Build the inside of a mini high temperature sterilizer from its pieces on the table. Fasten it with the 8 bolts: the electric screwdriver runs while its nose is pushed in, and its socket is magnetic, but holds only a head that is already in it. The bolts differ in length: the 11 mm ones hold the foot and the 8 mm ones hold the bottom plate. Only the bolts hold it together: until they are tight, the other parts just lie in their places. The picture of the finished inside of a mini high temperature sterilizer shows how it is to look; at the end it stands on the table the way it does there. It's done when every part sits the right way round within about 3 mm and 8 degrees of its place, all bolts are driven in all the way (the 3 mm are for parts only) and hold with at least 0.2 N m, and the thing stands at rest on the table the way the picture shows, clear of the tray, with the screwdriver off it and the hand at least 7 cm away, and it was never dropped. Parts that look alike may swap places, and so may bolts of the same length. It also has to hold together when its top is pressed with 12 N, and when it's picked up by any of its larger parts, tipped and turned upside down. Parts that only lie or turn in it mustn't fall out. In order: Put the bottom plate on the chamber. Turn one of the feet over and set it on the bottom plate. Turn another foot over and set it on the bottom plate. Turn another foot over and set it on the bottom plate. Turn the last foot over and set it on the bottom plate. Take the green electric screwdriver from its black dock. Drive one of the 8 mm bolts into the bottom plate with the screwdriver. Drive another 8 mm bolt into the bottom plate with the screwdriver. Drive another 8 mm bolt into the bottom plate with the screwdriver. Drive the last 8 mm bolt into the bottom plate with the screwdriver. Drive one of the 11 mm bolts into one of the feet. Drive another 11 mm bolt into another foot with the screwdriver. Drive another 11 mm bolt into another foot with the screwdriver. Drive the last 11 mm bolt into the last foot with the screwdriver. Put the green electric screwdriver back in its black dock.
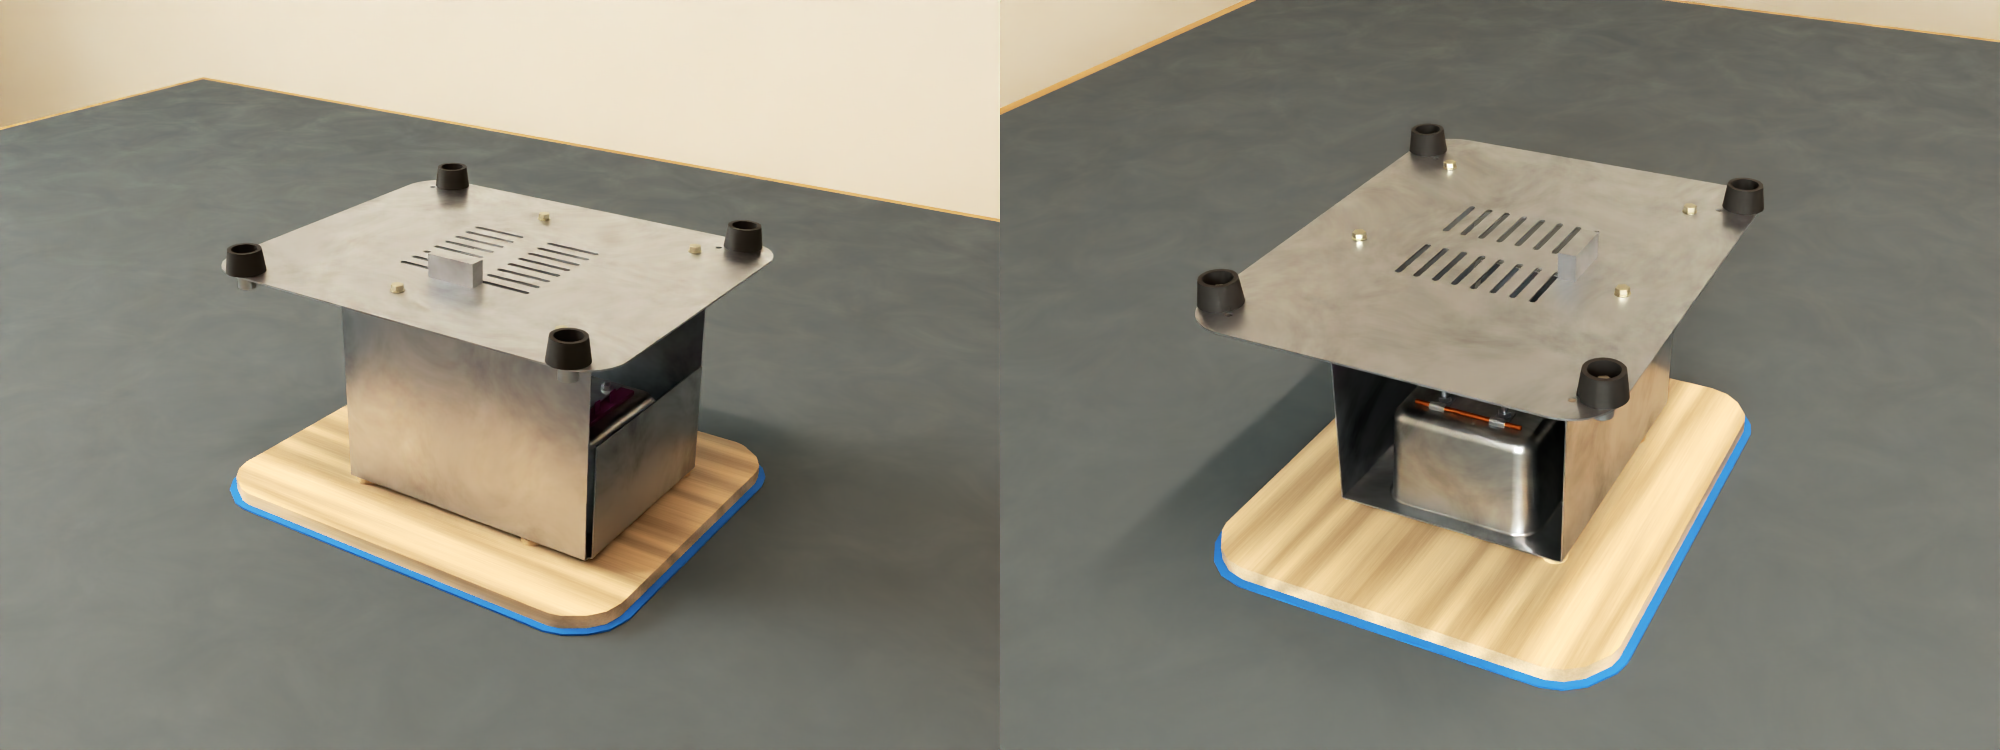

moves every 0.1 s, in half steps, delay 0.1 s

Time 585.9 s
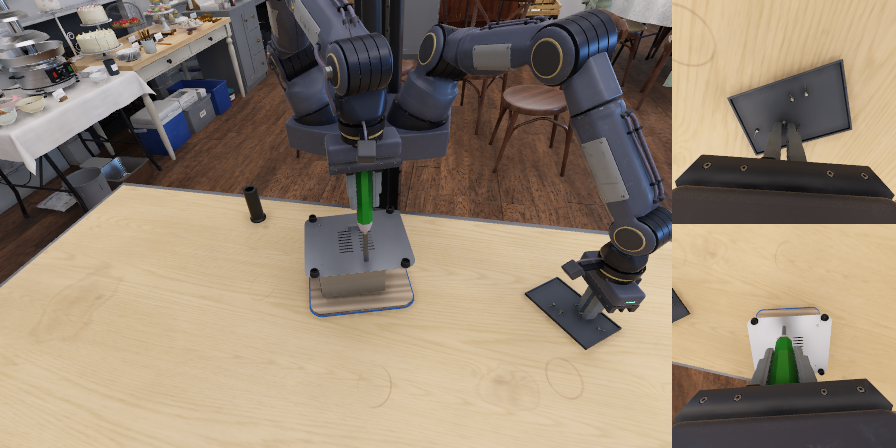C541 R505596369500600500401500489027e476514438 L615664353499600500497500600007e588547399

hold
hold
hold
R497508503
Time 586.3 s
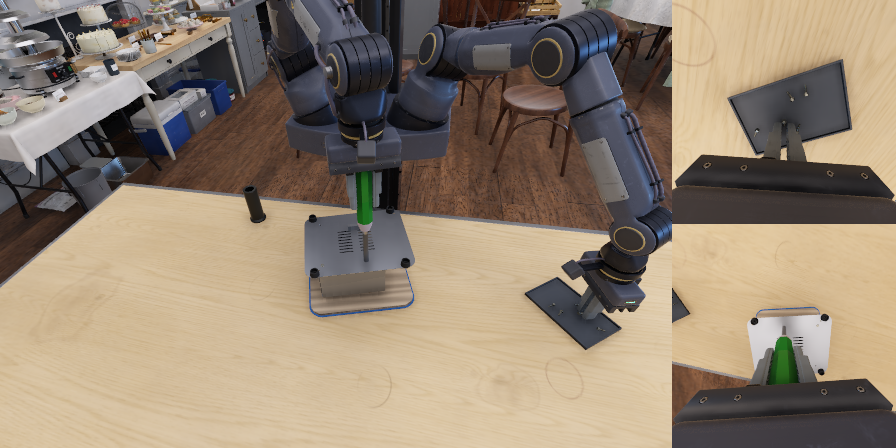C541 R505596369500600500401500489027e476514438 L615664353499600500497500600007e588547399

hold
hold
R499506502
hold
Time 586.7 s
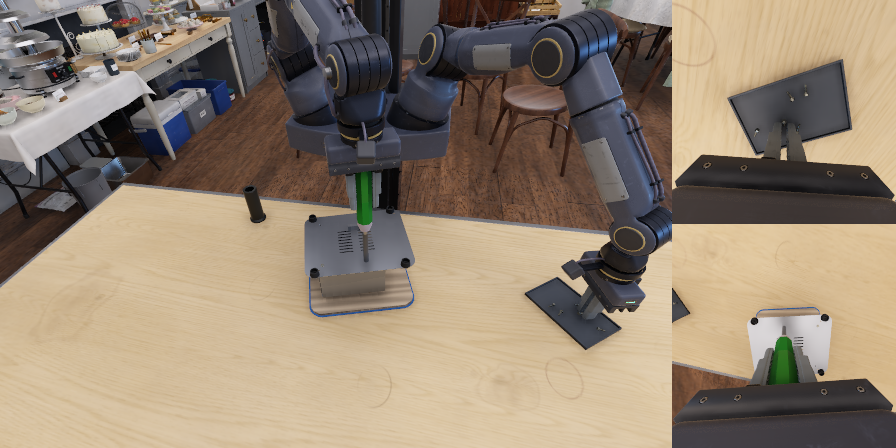C541 R504596369500600500401500488027e476514438 L615664353499600500497500600007e588547399

hold
hold
L499502502500500500493
hold
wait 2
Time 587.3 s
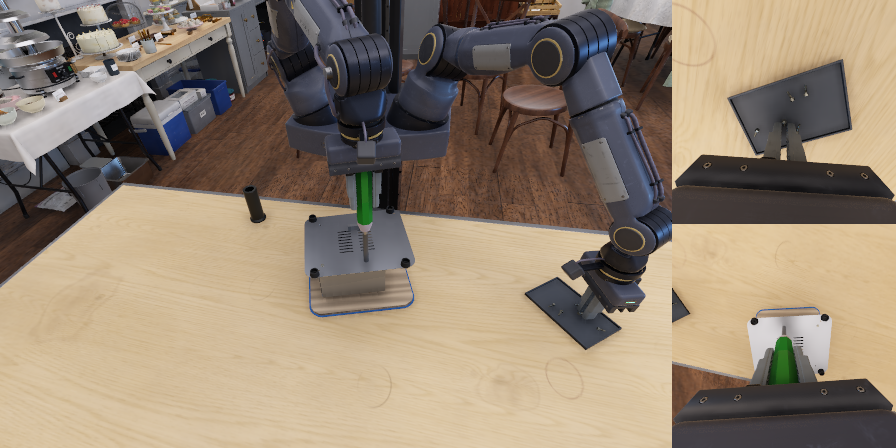C541 R504596369500600500401500489027e476514438 L615664353500600500497500600006e588547399

hold
L499502502
hold
hold
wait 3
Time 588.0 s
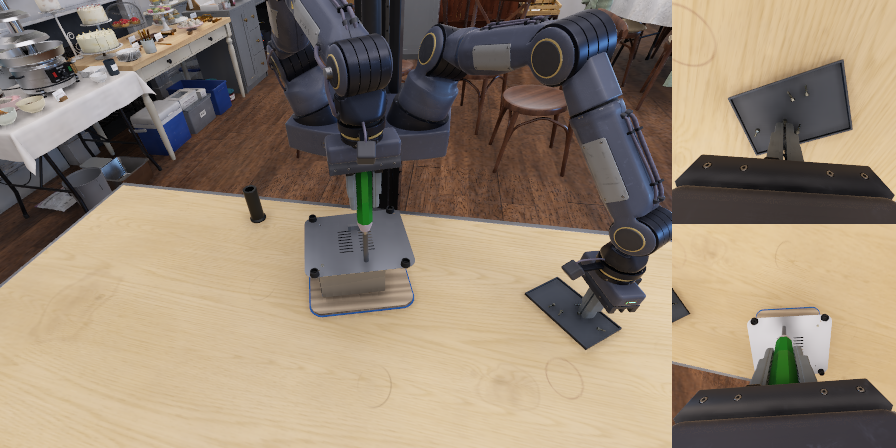C541 R505596369500600500401500489027e476514438 L615664353500600500497500600002e588547399

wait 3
L499500502
L499492502
L497478503
L485460504500502506500
L467452509502504516500
L441456518509506531500
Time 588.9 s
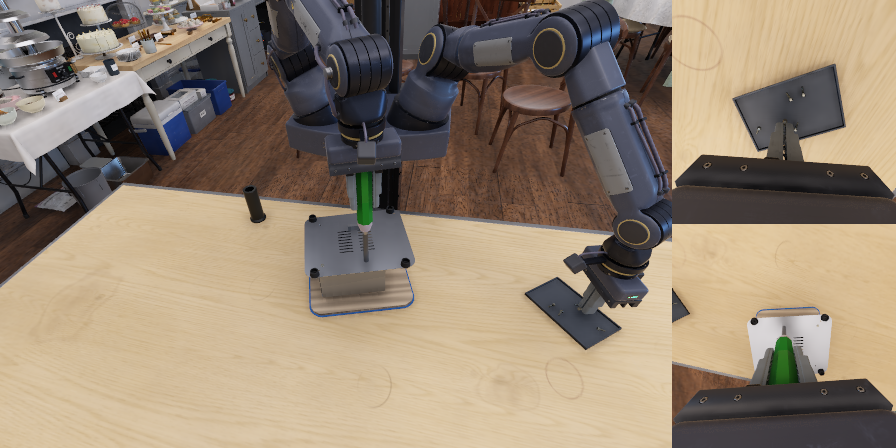C541 R505596369500600500401500489027e476514438 L610656354492600501499499600002e589542401

L420462526512510542500
L405464531510512551500
L396464535509512556500
L396464535510510557500
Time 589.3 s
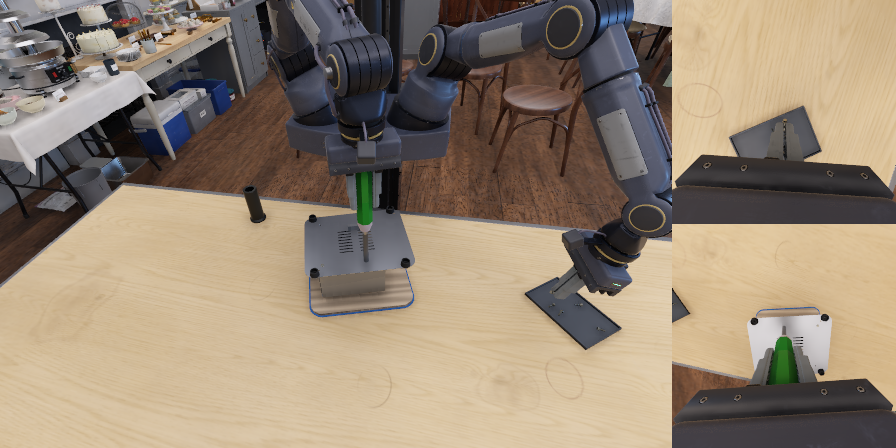C541 R505596369500600500401500489027e476514438 L593650359462592509507493599002e595539405

L396464531510510557500
L395462531508510560500
L395464531506510559500
L395464533506508559500
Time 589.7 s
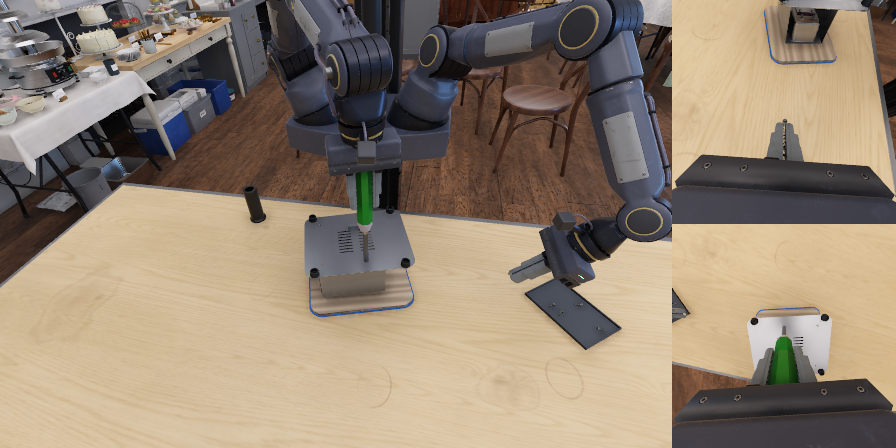C541 R505596369500600500401500489027e476514438 L573643365430570518518493598002e601543406

L399462532506508559500
L407460530505506557500
L420460526504504551500
L439470521502502539500
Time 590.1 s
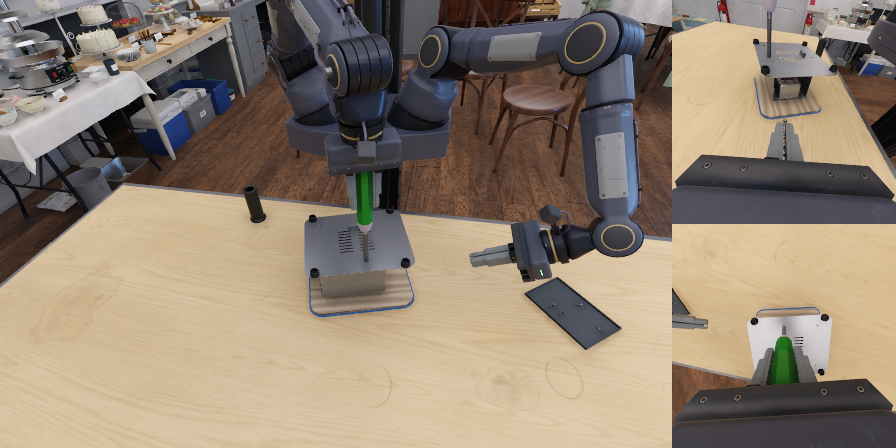C541 R505596369500600500401500489027e476514438 L554635370410537523524498597002e605551406

L458482514501502525500
L477490508501502512500
hold
hold
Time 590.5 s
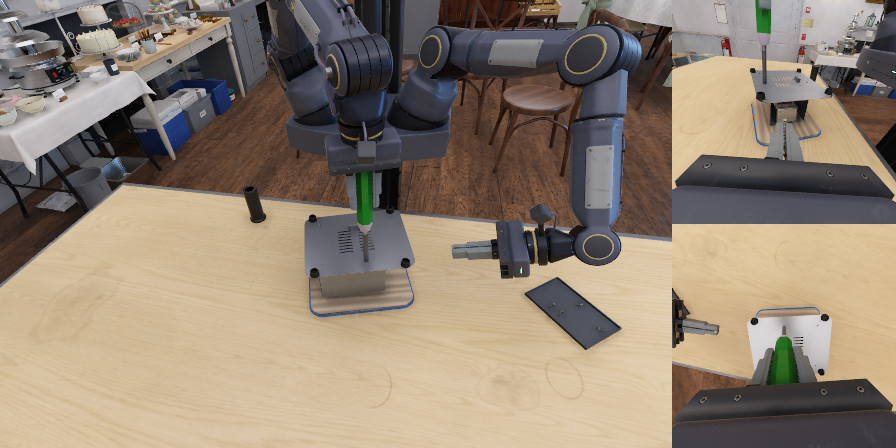C541 R505596369500600500401500489027e476514438 L548633372407526524525500597002e605554406

hold
hold
hold
hold
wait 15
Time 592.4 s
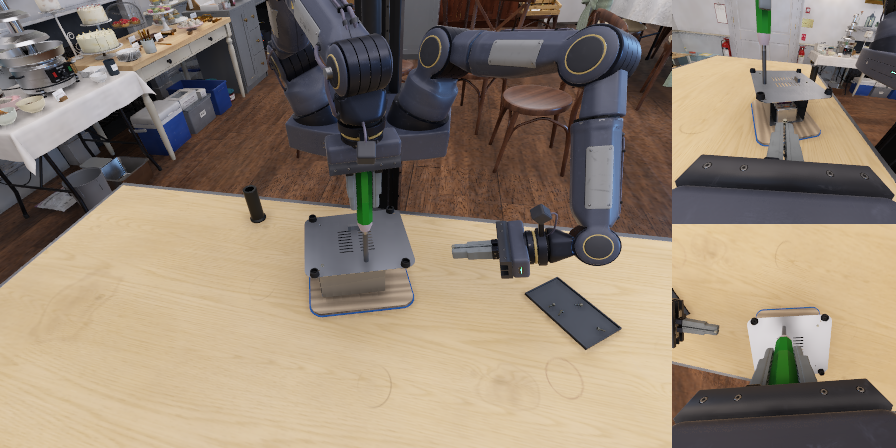C541 R505596369500600500401500489027e476514438 L548633372407526524525500597002e605554406

hold
hold
hold
hold
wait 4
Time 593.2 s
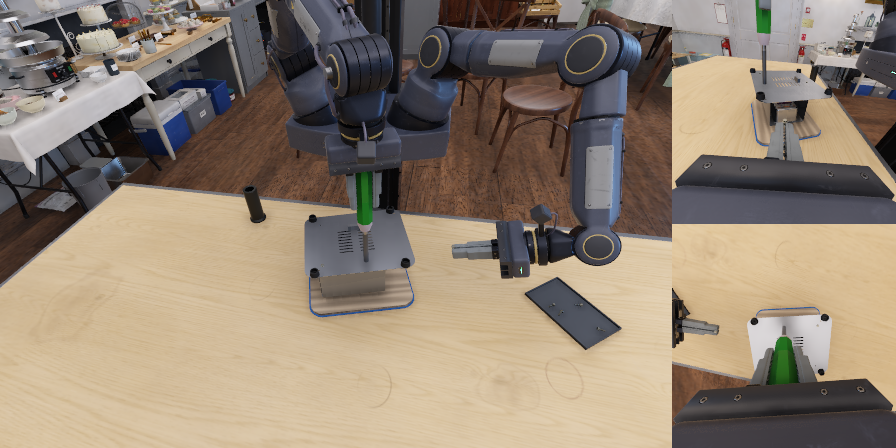C541 R505596369500600500401500489027e476514438 L548633372407526524525499597002e605554406

hold
hold
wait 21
R499504502
R499502502
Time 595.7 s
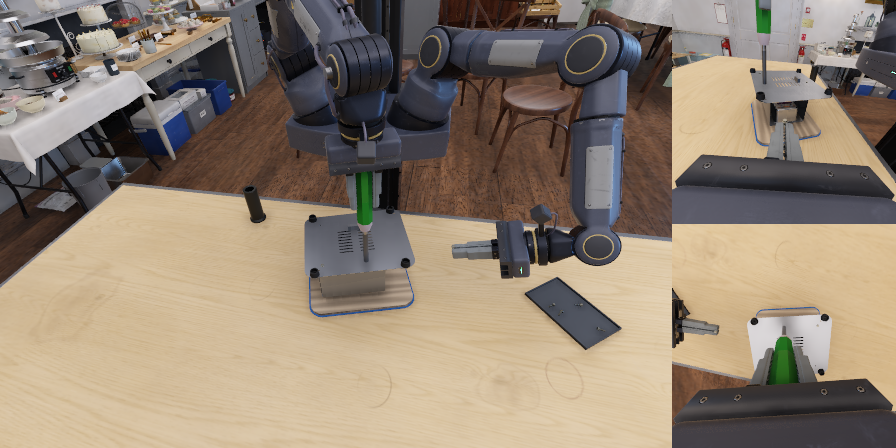C541 R505596369500600500401500489027e476514438 L548633372407526524525500597002e605554406

R499496502
R499486502
R501472504
R507454504498498501500
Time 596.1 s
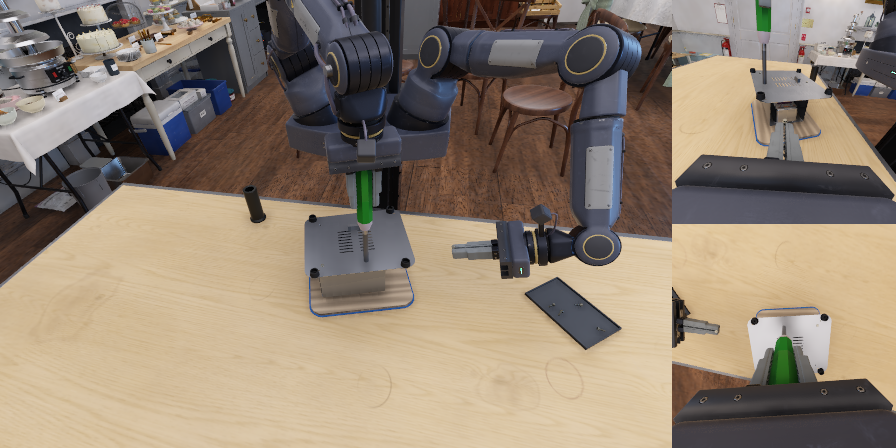C541 R505595369500600500401500489027e476513439 L548633372407526524525499597002e605554406

R528452505498490501500
R554464506500480500500
R578480505500472500500
R593490505500468500500
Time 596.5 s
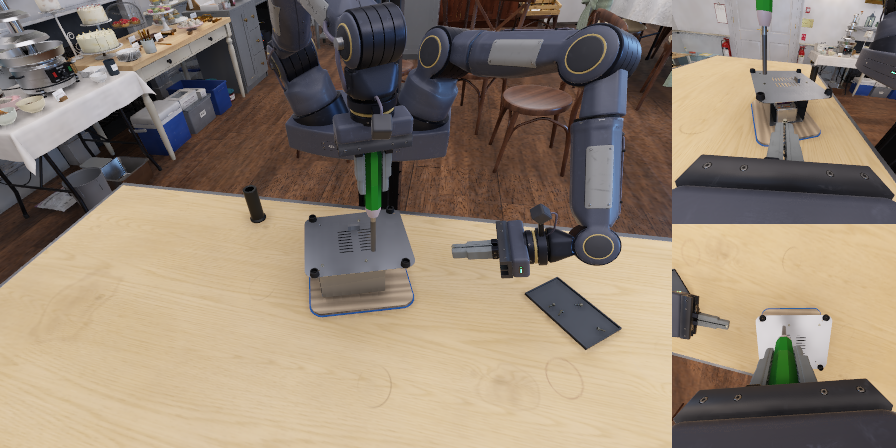C541 R512587369499600500402499480027e481514439 L548633372407526524525500597002e605554406

R600492508499464498500
R602492509499462498500
R596492509500464500500
R596494509500466500500
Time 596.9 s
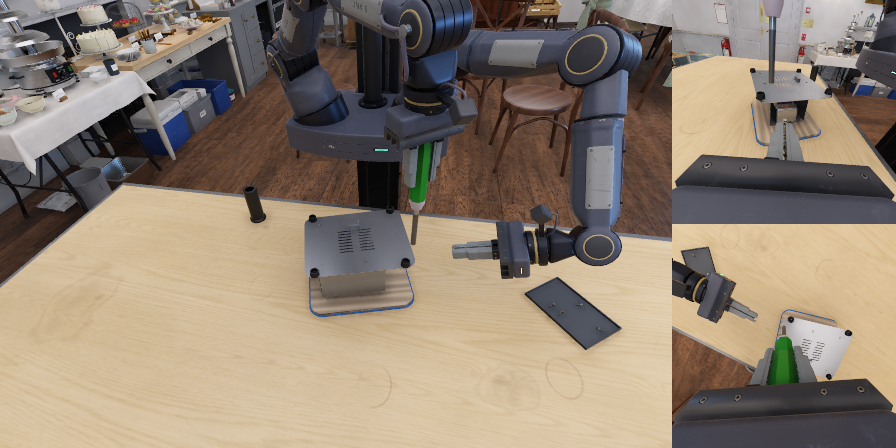C541 R533586370500600500410500455027e494523437 L548633372407526524525499597002e605554406

R577494508500474500500
R555494505499480498500
R528494503498488499500
hold
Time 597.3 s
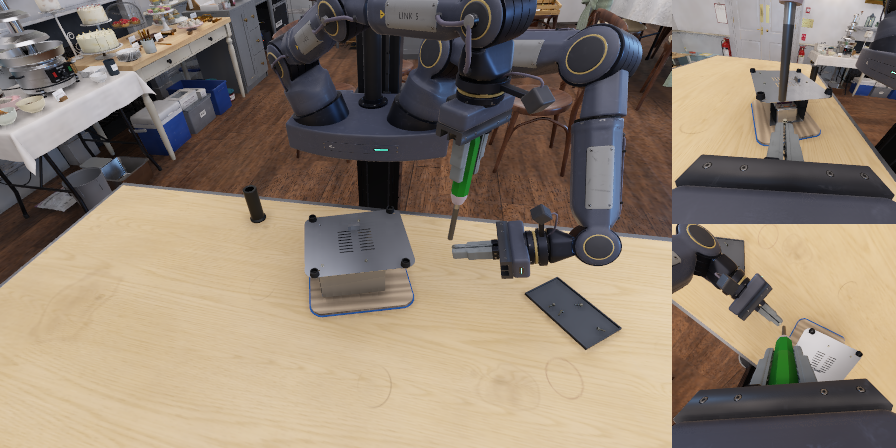C541 R548585371500600500420500440027e504535435 L548633372407526524525499597002e605554406

hold
R497498505
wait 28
R497498505
R498508509
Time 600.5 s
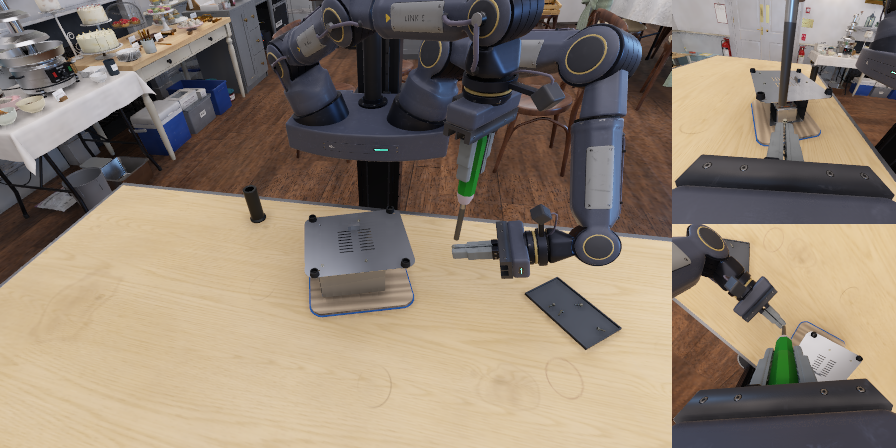C541 R549585371500600499420499440027e504535436 L548633372407526524525499597002e605554406

R498520515
R498524515
R496518509
R497512503
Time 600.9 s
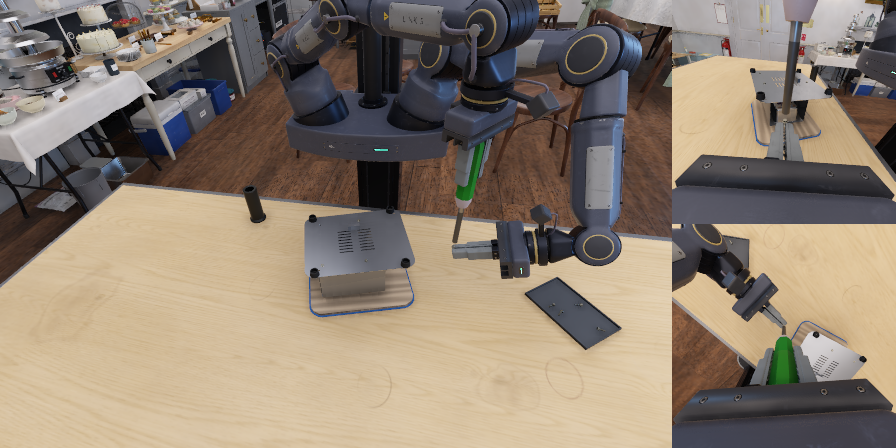C541 R549590372500600499420499439027e502531436 L548633372407526524525499597002e605554406

R497510503
R499506502
R498500501
R500498500 L499496502
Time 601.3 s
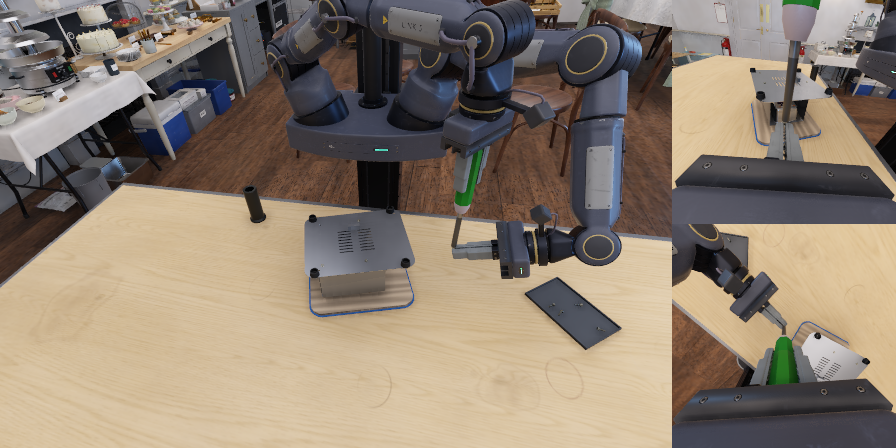C541 R549592372500600499420499439027e502532436 L548633372407527524525499597002e605554406

R501498504
hold
R498498509499500498500
R496500507
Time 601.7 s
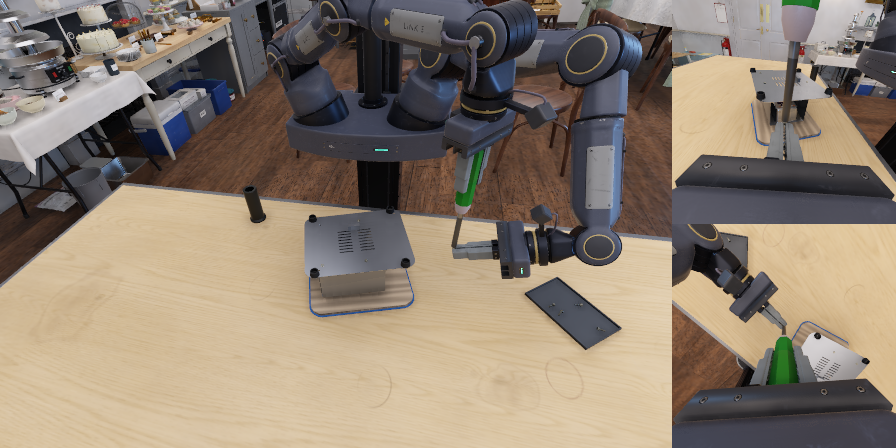C541 R549592372499600499420499440027e502532436 L548633372407527524525499597002e605554406

R493500504501504498500
R496500501502526499500
R498500501502554499500
R499500502500570500500
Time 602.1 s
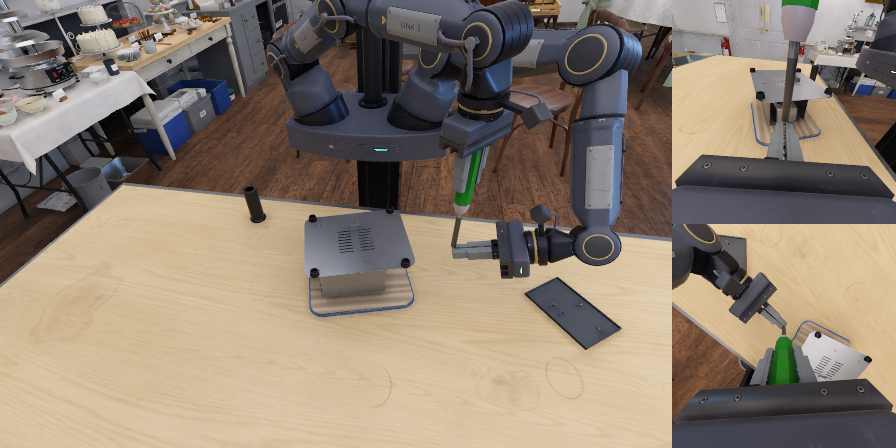C541 R548592372500600500413500450027e502532436 L548633372407527524525499597002e605554406

R497500505500576500500
R497500503500576500500
R497500503500576500500
R497500503500576500500
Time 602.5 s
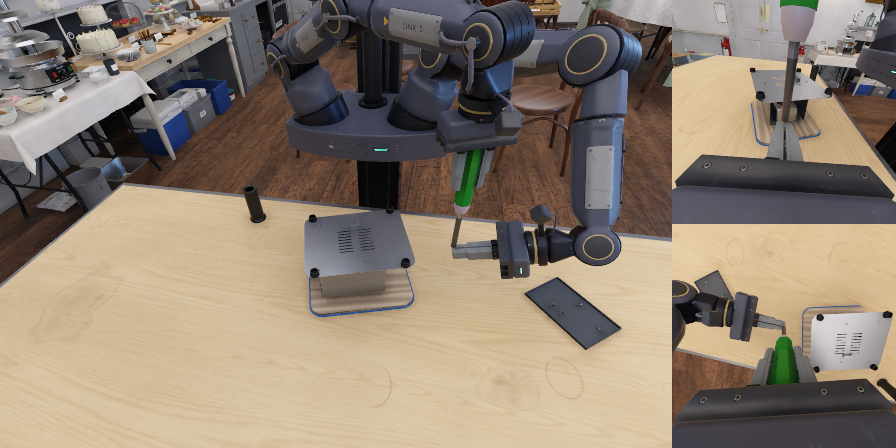C541 R548592372500600500400500502027e503532437 L548633372407527524525499597001e605554406

R497500505498568501500
R499498504500520500500
R499496502500464500500
R499498502500432500500
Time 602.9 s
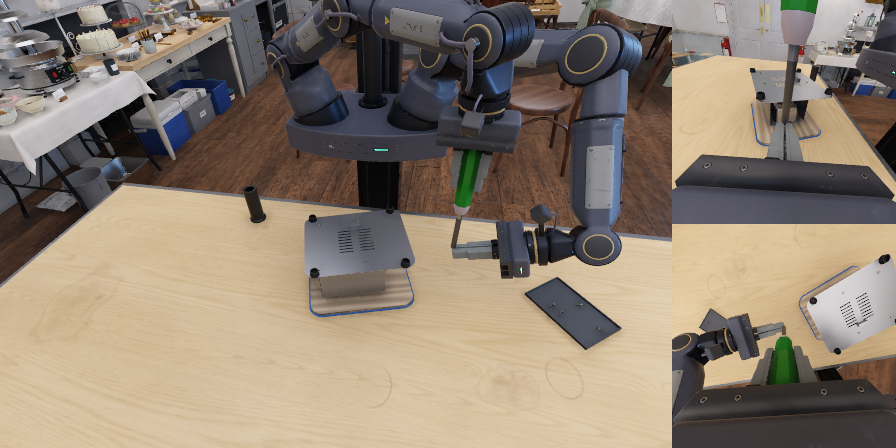C541 R548592372499600500405499530027e504532437 L548632372407527525525500597001e605554406

R499498504499428498500
R499498504499452498500
R497498505500480500500
hold
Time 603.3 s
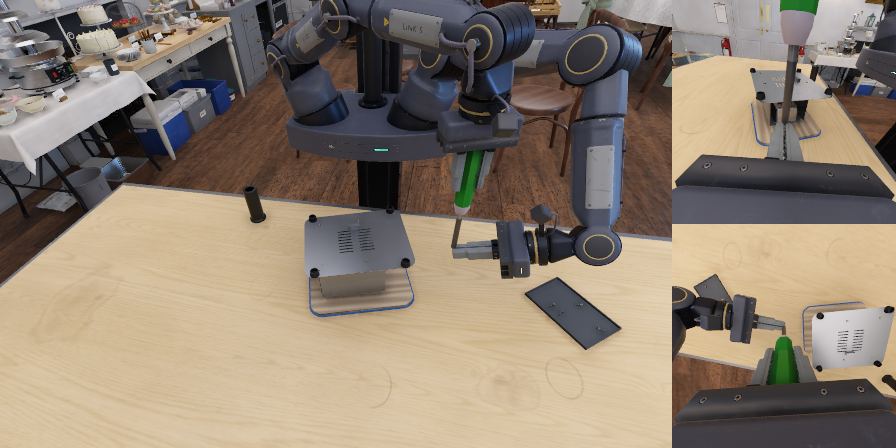C541 R549592372500600500401500490027e503532437 L548633372407527524525500597001e605554406

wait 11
L499498502500500500514
L499498502500500500506
R497494503
R497492505
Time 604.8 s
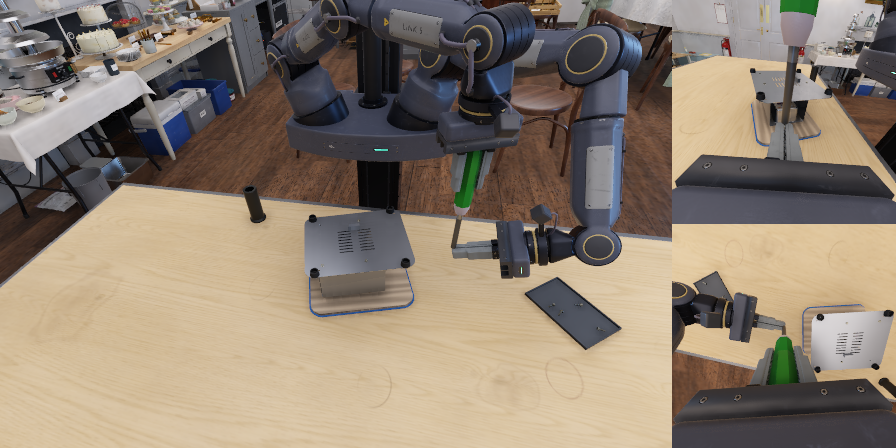C541 R549592372500600500401499489027e503532437 L548633372407526525525499597001e605554406

R497484505
R499474504
R499468502
R497470505
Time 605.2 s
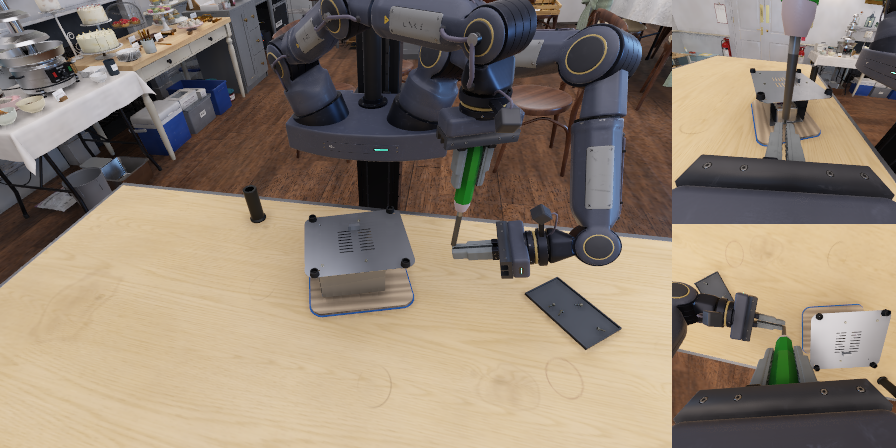C541 R549589372499600500401499489027e504532437 L548633372407526524525499597004e605554406

R497480505
R497488505
hold
hold
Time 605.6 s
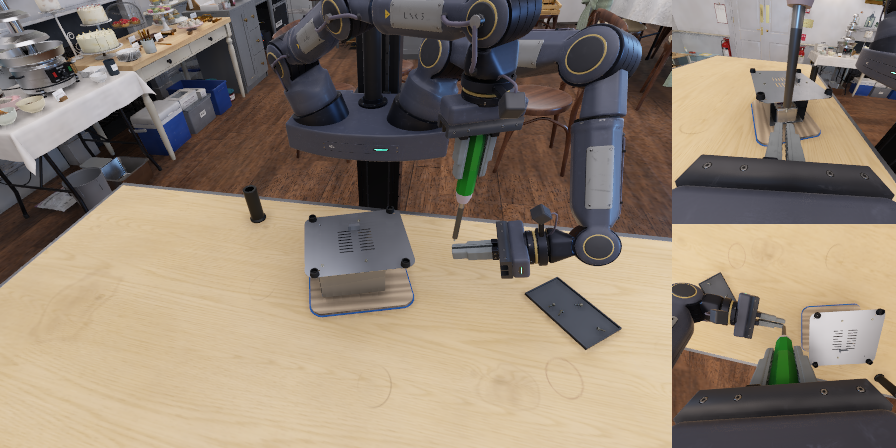C541 R548586372499600500401499489027e504532437 L548633372407526525525499597004e605554406

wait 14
R493496506 L502498501498500501505
R484496509 L510494497
R466496513 L520492497496502499500
R445498519 L529490494487504497500
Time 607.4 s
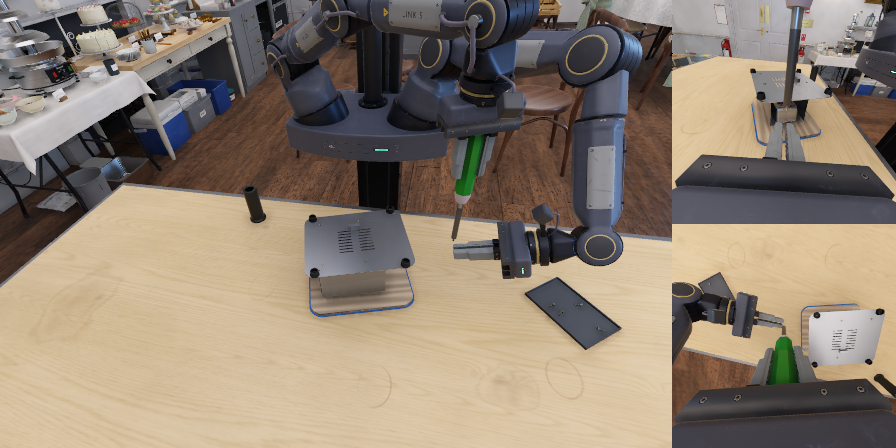C541 R547586372499600500401499489027e501527438 L550632372407526524525500597008e606554406

R426498527 L537492492474508495500
R414498534 L542500493459514493500
R407498538 L542508493446520492500
R402500542e435438537 L540514493439524490500
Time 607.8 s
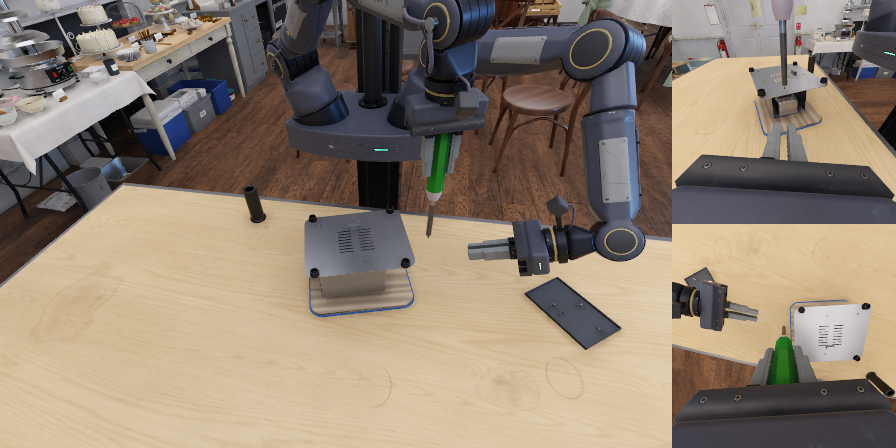C541 R532586378500600499401500489027e487511444 L558632370410535524533520592008e608551408

R400500542 L538516494437528488500
R404498541 L538516496439530488500
R404496541 L542516493439534488500
R404498541 L542514493440536487500e514490513
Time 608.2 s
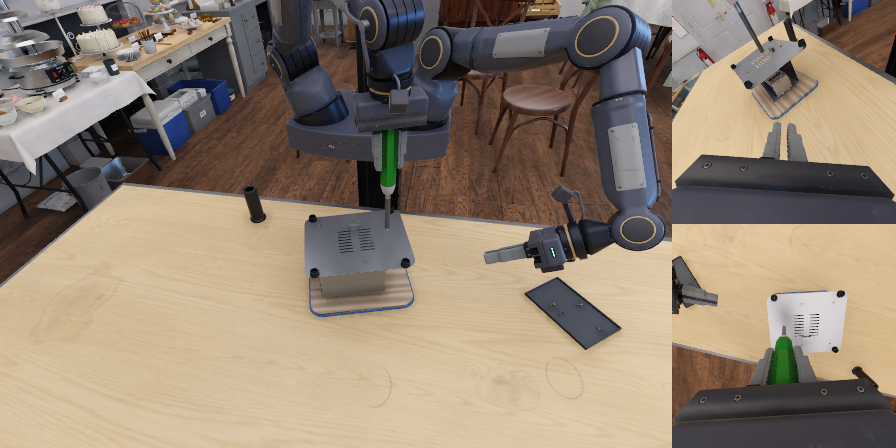C541 R512587386500600499401500489027e474501452 L566635368418553522552554566008e610548410

R407500538 L540512493443538489500
R405502539 L540514495444542486500
R408502536 L542516495446546486500
R418500533 L542516495448548485500
